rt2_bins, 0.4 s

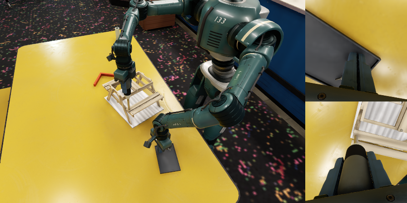R 513 -5 259, 0 0 -100, -71 -71 0, 36. L 433 220 15, 0 0 -100, 17 -99 0, 2. Base. Camera 667 712 885, -26 -66 -70, -93 37 0

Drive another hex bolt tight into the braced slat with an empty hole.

0 128 128 127 128 128 128 255 127 129 168 120 135 143 255 128 128 128
